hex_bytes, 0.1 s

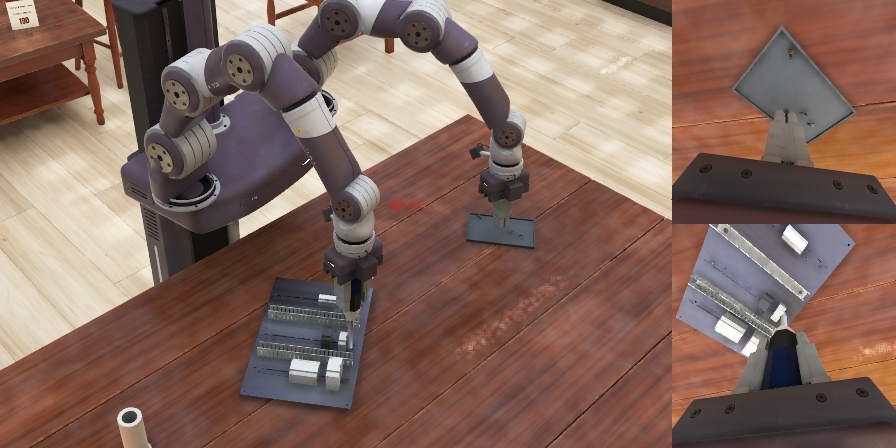R 36 1077 1094, 0 100 -1, 78 1 62, 33. L 364 1171 1429, 4 100 -9, 92 0 40, 2. Base. Camera 1218, 0 64 77, 100 -1 0

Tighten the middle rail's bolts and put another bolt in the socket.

8037F87FF800800800FED800800800800800800FFF800800800
